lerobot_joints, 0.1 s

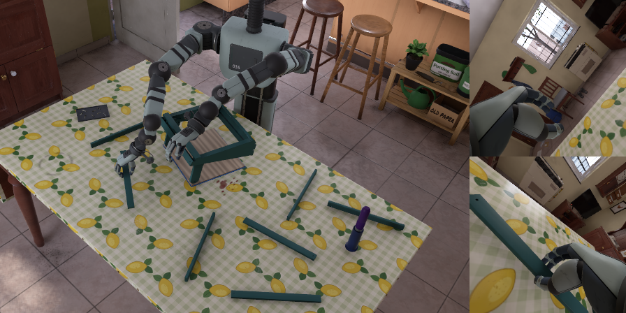R joints 85 18 59 48 61 18 0, 633 -304 50, -1 1 -100, 58 -81 -2, 21, tips 12 26 104, 20 59 105, 5 59 105, -9 36 47. L joints 118 -4 43 63 22 9 -30, 718 -43 322, 42 -10 -90, -84 33 -43, 30, tips 12 -18 105, 19 -60 106, 5 -61 105, -8 -34 55. Torso joints 757. Base. Camera 1766 503 1449, -69 -22 -69, -36 93 7
{"right_j1.pos": 85.3, "right_j2.pos": 18.1, "right_j3.pos": 58.6, "right_j4.pos": 47.5, "right_j5.pos": 61.3, "right_j6.pos": 18.4, "right_j7.pos": -0.1, "right_grip.pos": 26, "right_thumb_x.pos": 12.5, "right_thumb_y.pos": 25.5, "right_thumb_z.pos": 104.4, "right_index_x.pos": 20.4, "right_index_y.pos": 59.3, "right_index_z.pos": 104.9, "right_middle_x.pos": 4.8, "right_middle_y.pos": 59.4, "right_middle_z.pos": 104.8, "right_ring_x.pos": -9.0, "right_ring_y.pos": 36.1, "right_ring_z.pos": 47.0, "left_j1.pos": 118.0, "left_j2.pos": -3.6, "left_j3.pos": 43.2, "left_j4.pos": 63.2, "left_j5.pos": 22.4, "left_j6.pos": 8.7, "left_j7.pos": -30.1, "left_grip.pos": 37, "left_thumb_x.pos": 12.3, "left_thumb_y.pos": -18.0, "left_thumb_z.pos": 104.8, "left_index_x.pos": 19.4, "left_index_y.pos": -60.5, "left_index_z.pos": 105.6, "left_middle_x.pos": 4.9, "left_middle_y.pos": -61.0, "left_middle_z.pos": 105.3, "left_ring_x.pos": -8.5, "left_ring_y.pos": -34.2, "left_ring_z.pos": 55.1, "t1.pos": 756.9, "forward.pos": 0.0, "left.pos": 0.0, "turn_left.pos": 0.0}

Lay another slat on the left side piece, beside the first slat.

{"right_j1.pos": 90.4, "right_j2.pos": 24.5, "right_j3.pos": 59.2, "right_j4.pos": 57.8, "right_j5.pos": 59.3, "right_j6.pos": 16.9, "right_j7.pos": -5.6, "right_grip.pos": 7, "right_thumb_x.pos": 13.7, "right_thumb_y.pos": 42.7, "right_thumb_z.pos": 99.0, "right_index_x.pos": 19.2, "right_index_y.pos": 52.6, "right_index_z.pos": 103.0, "right_middle_x.pos": 4.5, "right_middle_y.pos": 50.2, "right_middle_z.pos": 101.8, "right_ring_x.pos": -9.0, "right_ring_y.pos": 36.1, "right_ring_z.pos": 47.0, "left_j1.pos": 117.4, "left_j2.pos": -3.5, "left_j3.pos": 43.3, "left_j4.pos": 63.1, "left_j5.pos": 22.3, "left_j6.pos": 9.2, "left_j7.pos": -30.4, "left_grip.pos": 37, "left_thumb_x.pos": 12.5, "left_thumb_y.pos": -18.8, "left_thumb_z.pos": 104.9, "left_index_x.pos": 19.4, "left_index_y.pos": -60.4, "left_index_z.pos": 105.6, "left_middle_x.pos": 4.9, "left_middle_y.pos": -60.9, "left_middle_z.pos": 105.3, "left_ring_x.pos": -8.4, "left_ring_y.pos": -34.2, "left_ring_z.pos": 55.2, "t1.pos": 761.9, "forward.pos": -0.3, "left.pos": 0.1, "turn_left.pos": 0.0}
